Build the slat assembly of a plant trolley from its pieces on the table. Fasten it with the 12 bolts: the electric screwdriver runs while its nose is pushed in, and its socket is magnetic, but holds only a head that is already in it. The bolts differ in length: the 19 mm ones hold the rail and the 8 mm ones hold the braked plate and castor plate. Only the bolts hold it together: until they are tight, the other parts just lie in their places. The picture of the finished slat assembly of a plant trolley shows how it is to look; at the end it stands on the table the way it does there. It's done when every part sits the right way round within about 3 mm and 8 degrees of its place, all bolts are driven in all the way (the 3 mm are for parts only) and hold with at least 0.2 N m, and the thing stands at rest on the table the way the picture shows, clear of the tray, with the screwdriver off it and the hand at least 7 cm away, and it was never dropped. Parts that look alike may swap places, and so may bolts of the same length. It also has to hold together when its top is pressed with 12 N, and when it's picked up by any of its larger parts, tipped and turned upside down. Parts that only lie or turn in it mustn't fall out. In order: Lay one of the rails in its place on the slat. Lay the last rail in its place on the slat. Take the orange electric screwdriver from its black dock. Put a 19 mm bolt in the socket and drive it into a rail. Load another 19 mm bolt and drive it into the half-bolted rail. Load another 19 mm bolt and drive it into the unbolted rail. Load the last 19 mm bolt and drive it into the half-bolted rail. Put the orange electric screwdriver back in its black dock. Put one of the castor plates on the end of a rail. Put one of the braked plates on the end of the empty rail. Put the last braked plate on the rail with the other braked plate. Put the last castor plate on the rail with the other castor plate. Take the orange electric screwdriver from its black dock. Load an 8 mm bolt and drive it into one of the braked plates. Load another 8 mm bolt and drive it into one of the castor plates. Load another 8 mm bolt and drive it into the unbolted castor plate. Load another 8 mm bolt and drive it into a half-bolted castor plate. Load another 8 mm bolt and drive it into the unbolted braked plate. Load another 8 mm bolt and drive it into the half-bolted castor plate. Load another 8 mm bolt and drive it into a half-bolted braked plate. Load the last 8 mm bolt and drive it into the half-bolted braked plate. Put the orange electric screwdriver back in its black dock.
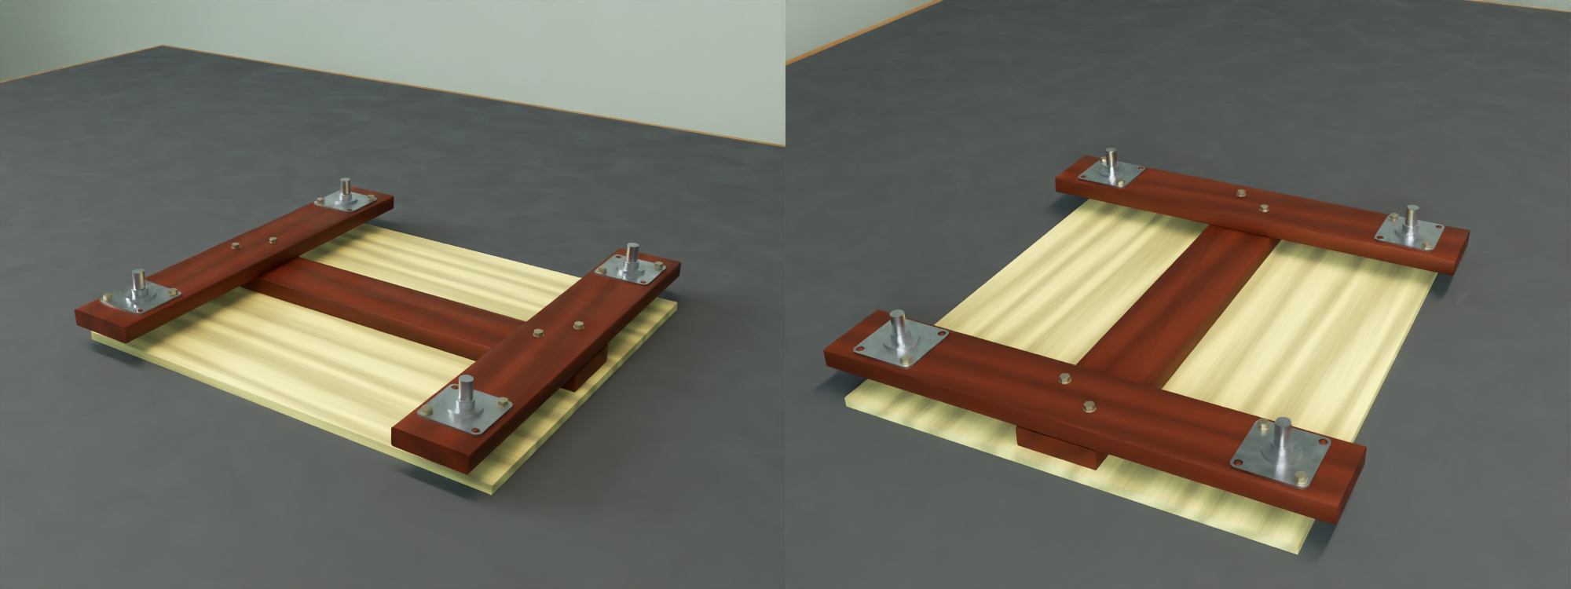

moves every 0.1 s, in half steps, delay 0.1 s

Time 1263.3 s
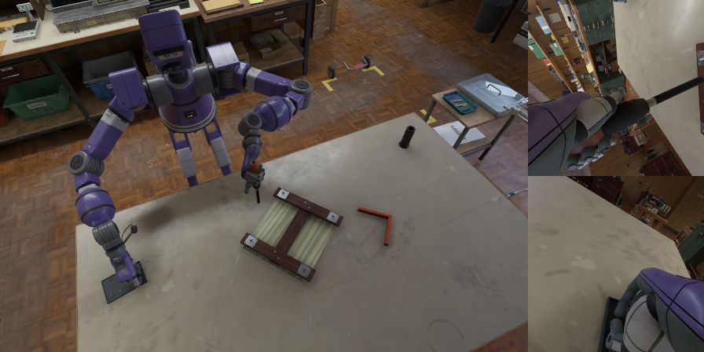C553 R371781349509600504533500406000t518537606i518558608m507543571r490540565e322717434 L494703394568533434572491569000t566404579i521470573m505474565r489475560e527693497

Rm499500502
Rm500500502
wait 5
R500502500
hold
R500504500
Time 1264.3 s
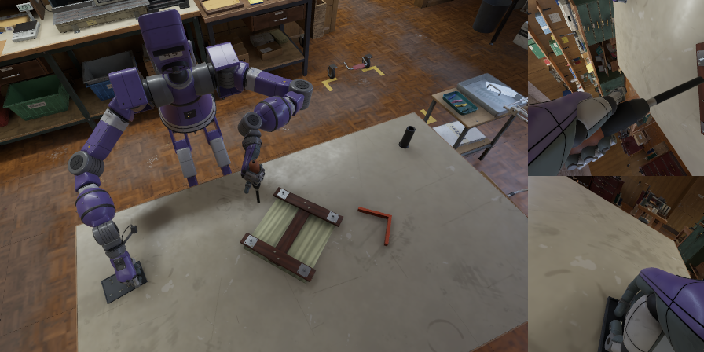C553 R371781349509600504533500406000t518535607i518558608m507543574r490540566e322717434 L494703394568533434572491569000t566404579i521470573m505474565r489475560e527693497

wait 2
R498504501
R496502500
hold
R496502497
